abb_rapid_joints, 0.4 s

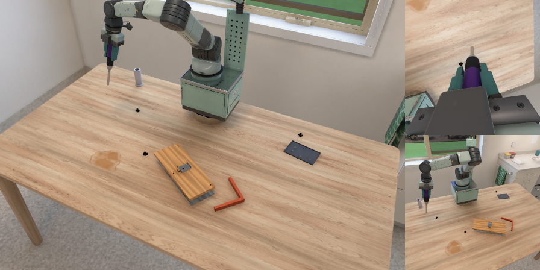R joints -7 47 -93 114 -121 -67 79, 248 -400 364, 13 -20 -97, -11 -98 19, 31. Camera 1369 608 1160, -68 -32 -66, -44 90 1
MoveAbsJ [-6.5,46.6,-93.4,113.7,-121.1,-67.0,78.6], vmax, fine, tool0;
g_MoveTo 30.7;

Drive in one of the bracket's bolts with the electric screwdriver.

MoveAbsJ [-13.2,48.5,-88.0,111.9,-115.1,-62.4,76.7], vmax, fine, tool0;
g_MoveTo 0.0;
